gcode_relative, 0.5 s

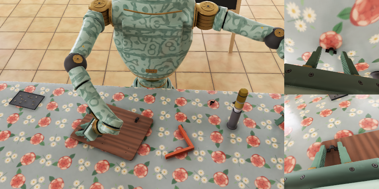R 522 -292 35, -27 -76 -59, -94 33 1, 32. L 398 616 28, -24 -14 -96, 49 -87 0, 52. Base. Camera 1250 48 1012, -70 -6 -71, -8 100 -1

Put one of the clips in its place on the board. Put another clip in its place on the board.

T1 G91 G1 X0.6 Y0.1 Z-9.7 A0.0 B0.0 C0.0 S30.6
T2 G91 G1 X-0.5 Y0.3 Z-10.7 A-0.1 B0.1 C0.5 S36.9
